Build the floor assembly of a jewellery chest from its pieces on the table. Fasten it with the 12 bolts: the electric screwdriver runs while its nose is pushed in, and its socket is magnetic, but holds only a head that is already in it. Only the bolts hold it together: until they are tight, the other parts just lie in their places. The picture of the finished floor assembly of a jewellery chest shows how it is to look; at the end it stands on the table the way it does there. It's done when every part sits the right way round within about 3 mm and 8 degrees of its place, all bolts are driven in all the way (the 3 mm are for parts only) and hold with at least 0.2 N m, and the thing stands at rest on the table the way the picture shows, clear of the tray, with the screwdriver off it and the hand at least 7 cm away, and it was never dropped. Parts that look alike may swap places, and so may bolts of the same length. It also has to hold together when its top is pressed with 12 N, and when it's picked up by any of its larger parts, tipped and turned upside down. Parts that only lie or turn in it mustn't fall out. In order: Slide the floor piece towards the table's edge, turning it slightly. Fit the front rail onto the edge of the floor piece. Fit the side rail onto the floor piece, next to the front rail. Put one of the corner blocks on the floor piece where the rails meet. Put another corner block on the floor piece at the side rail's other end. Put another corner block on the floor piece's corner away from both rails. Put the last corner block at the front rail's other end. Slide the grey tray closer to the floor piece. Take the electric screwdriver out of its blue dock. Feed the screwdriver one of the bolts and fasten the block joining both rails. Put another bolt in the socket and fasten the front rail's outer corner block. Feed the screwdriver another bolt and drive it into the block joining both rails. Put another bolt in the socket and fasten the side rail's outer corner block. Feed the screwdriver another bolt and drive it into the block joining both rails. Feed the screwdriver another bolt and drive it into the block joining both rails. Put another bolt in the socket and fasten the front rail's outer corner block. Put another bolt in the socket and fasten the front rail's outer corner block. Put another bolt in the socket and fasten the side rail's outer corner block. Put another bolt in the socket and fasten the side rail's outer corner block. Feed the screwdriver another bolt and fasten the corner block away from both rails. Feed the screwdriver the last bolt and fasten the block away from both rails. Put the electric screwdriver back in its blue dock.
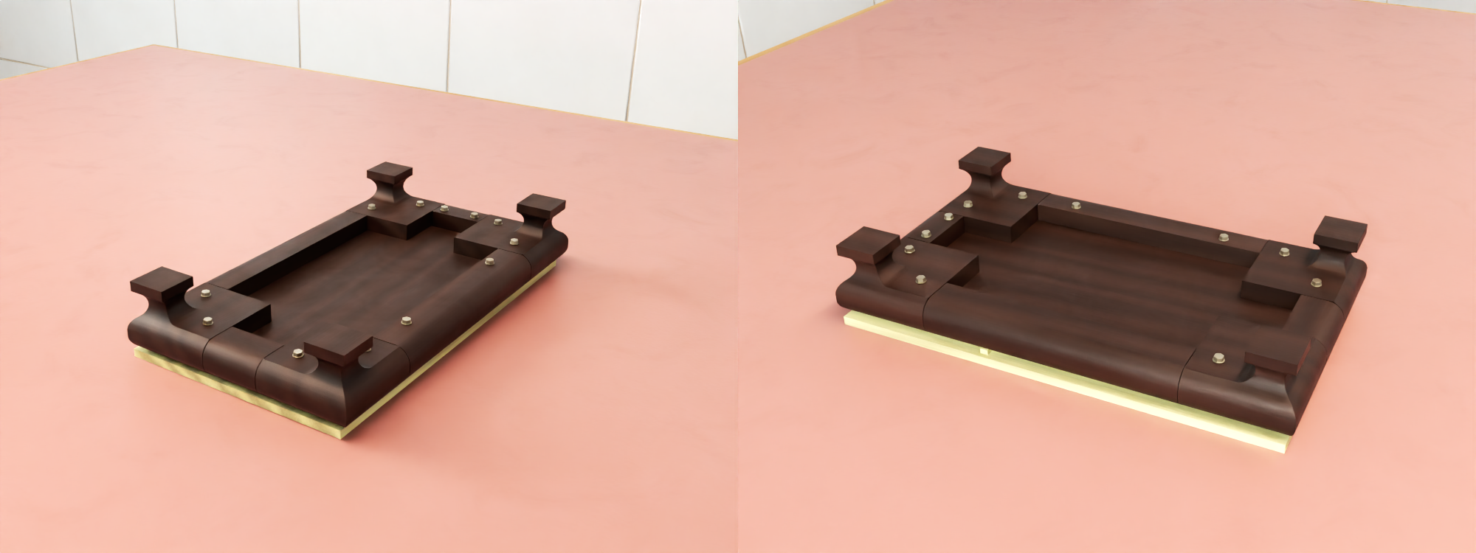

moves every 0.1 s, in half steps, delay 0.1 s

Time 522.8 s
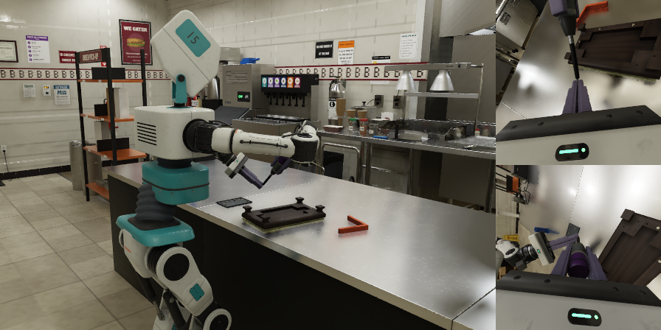C513 R533609696457570557557570456033e549567584 L519633716575565495459540418002e408584764

R499502502525458466500
R497502501526456467500
R497500501526456467500
R497500501525456466500
R497500501525456466500
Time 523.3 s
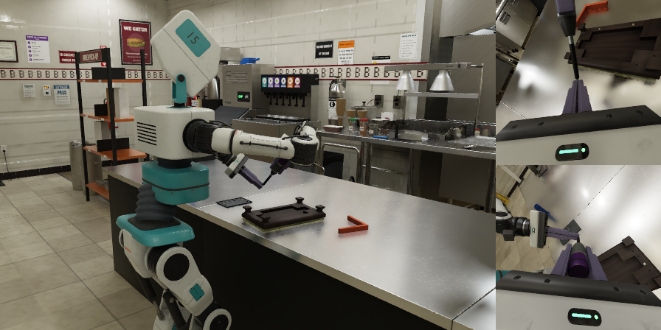C513 R533609696457571557585553498033e549569585 L519633716575565495459540418002e408584764

R498502499526456467500 L501498498
R498500499526458467500
R498500499524460468500
R498500499523460470500
R498502499523462470500
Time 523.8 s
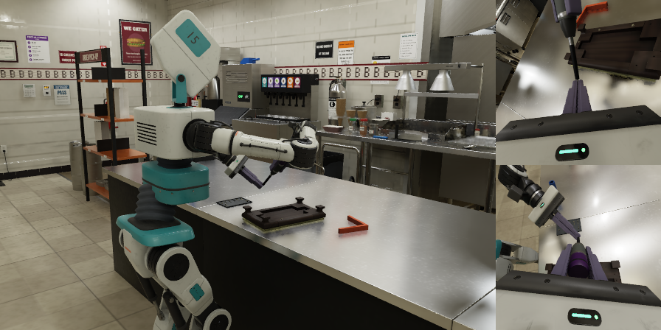C513 R533609696457571556589520542033e549571585 L520633716576565494459540418001e408584764

R497500501519468475500
R499500502509482486500
hold
hold
R498500499500500500500
